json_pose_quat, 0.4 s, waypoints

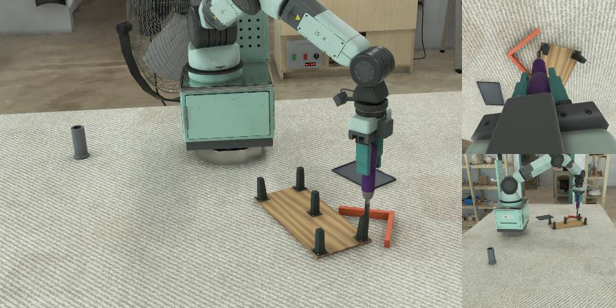R 505 299 184, 0 1 -100, 73 -69 -1, 35. Camera 1819 -7 840, -91 0 -42, 3 100 -4
{"arm": {"position": [0.505, 0.299, 0.184], "rotation": [0.005, -0.918, -0.396, -0.003], "gripper": 0.035}}

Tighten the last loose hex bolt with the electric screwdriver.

{"arm": {"position": [0.507, 0.292, 0.179], "gripper": 0.000}}
